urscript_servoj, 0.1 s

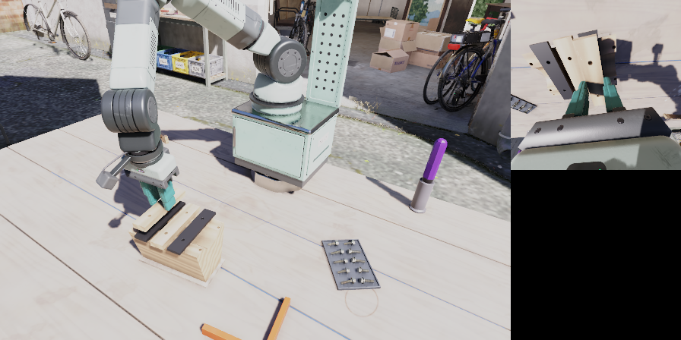R joints 31 52 45 101 -44 58 -155, 456 -46 165, -19 -5 -98, 16 -99 2, 29. Camera 817 419 596, -72 -45 -53, -55 84 2
servoj([0.5463, 0.9131, 0.7783, 1.7613, -0.7610, 1.0197, -2.7090])
rq_move(175)

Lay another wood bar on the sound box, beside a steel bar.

servoj([0.4550, 0.9009, 0.7874, 1.7894, -0.7419, 1.0081, -2.6075])
rq_move(200)
